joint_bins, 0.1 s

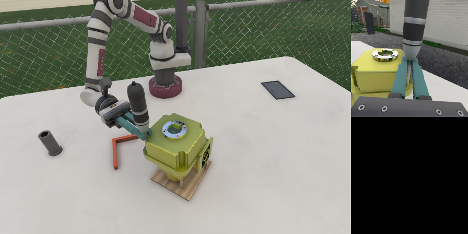R joints 42 52 100 70 98 -3, 506 -136 208, 81 58 -4, 58 -81 1, 9. Camera 866 -125 561, -74 15 -65, 22 97 -4

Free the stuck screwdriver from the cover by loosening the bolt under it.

128 128 128 128 128 128 1
